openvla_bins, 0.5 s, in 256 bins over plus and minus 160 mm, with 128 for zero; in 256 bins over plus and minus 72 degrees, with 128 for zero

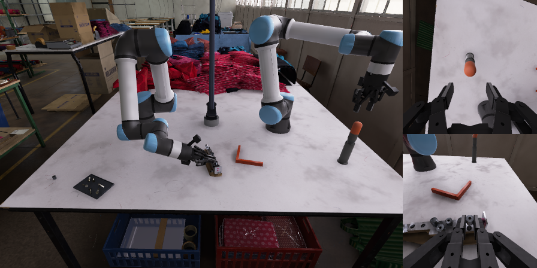R 37 114 985, 90 28 33, 15 51 -85, 14. L 697 -116 926, 1 86 52, -97 13 -19, 60. Camera 686, -1 -85 -52

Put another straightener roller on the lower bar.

128 130 131 128 128 128 37 128 128 128 128 128 128 180
